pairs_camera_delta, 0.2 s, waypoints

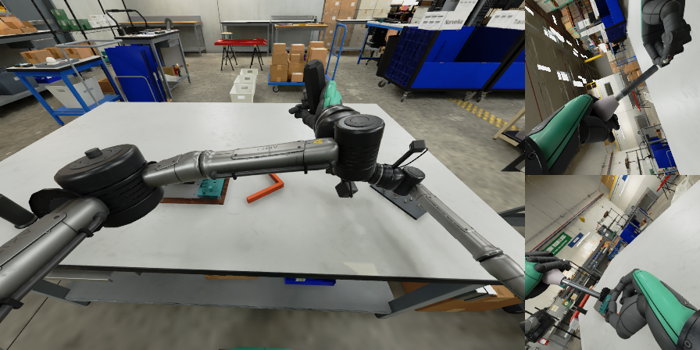R 163 -29 471, -95 17 -27, -32 -65 69, 0, tips 17 39 106, 19 52 108, 6 43 70, -10 41 63, -21 39 56. L 79 -144 402, -60 -32 73, -74 57 -35, 0, tips 16 -62 116, 22 -47 118, 5 -32 116, -10 -38 76, -22 -36 73. Base. Head 2 29. Camera 430, -1 -72 -69

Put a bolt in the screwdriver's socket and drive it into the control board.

R: rotation rx=+0.0 ry=+0.0 rz=-0.2 thumb thumb_x=+0 thumb_y=+1 thumb_z=-1 index index_x=+0 index_y=-1 index_z=-1 middle middle_x=+0 middle_y=+0 middle_z=+0 ring ring_x=+0 ring_y=+0 ring_z=+0 little little_x=+0 little_y=+0 little_z=+0 | L: position x=-3 y=+5 z=-4 rotation rx=-2.1 ry=-3.6 rz=-4.1 grip=+1 thumb thumb_x=+9 thumb_y=-12 thumb_z=-7 index index_x=-3 index_y=+11 index_z=-6 middle middle_x=+0 middle_y=+0 middle_z=+1 ring ring_x=+0 ring_y=-2 ring_z=-10 little little_x=+1 little_y=-3 little_z=-14 | base forward=+0 left=-1 turn_left=+0.0 | head pan=+0.6 tilt=+0.0
